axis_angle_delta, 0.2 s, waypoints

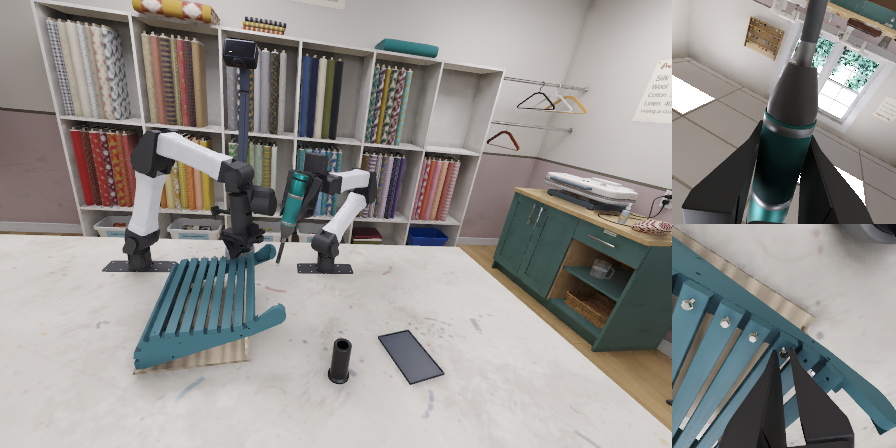R 166 4 108, 3 6 -100, -77 63 2, 12. L 304 157 293, 94 -32 7, 33 93 -16, 37. Camera 990 135 556, -91 18 -37, 15 98 11

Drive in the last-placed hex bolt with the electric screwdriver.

right rotation: 0.93 -0.36 -0.03 0.1; gripper: 1.2
left rotation: -0.49 -0.78 -0.40 0.1; gripper: 2.7
